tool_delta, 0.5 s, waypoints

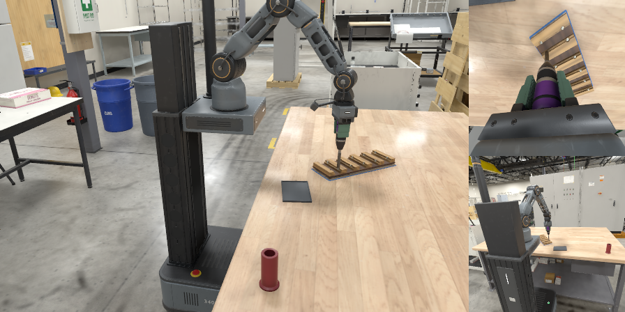R 374 442 1271, 0 100 0, -2 0 100, 36. Base. Camera 616, -1 38 92, 100 3 0

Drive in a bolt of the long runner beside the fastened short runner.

R500500505500500500490 B500500500
